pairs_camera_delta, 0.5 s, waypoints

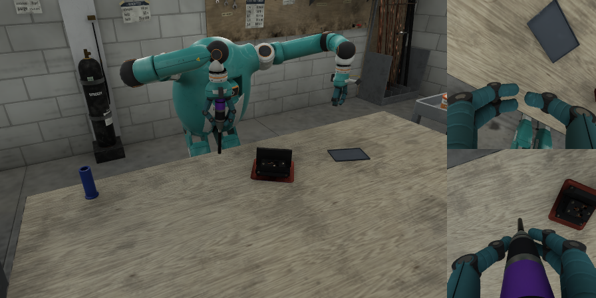R -13 -96 1071, 2 88 47, 98 -12 17, 22, tips 0 -21 145, 12 17 146, -12 19 146. L 502 -194 1356, 2 88 48, -59 40 -70, 7, tips 0 13 130, 12 -11 131, -12 -12 131. Base. Camera 664, -3 -88 -47

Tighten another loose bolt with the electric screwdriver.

R: position x=+39 y=-7 z=+4 rotation rx=-0.4 ry=+0.1 rz=-0.6 grip=-15 thumb thumb_x=+0 thumb_y=+31 thumb_z=-16 index index_x=+0 index_y=-22 index_z=-9 middle middle_x=+0 middle_y=-24 middle_z=-11 | L: position x=+0 y=-3 z=-2 rotation rx=-0.4 ry=+0.1 rz=-0.2 grip=+1 thumb thumb_x=+0 thumb_y=+0 thumb_z=+0 index index_x=+0 index_y=+0 index_z=+0 middle middle_x=+0 middle_y=+0 middle_z=+0
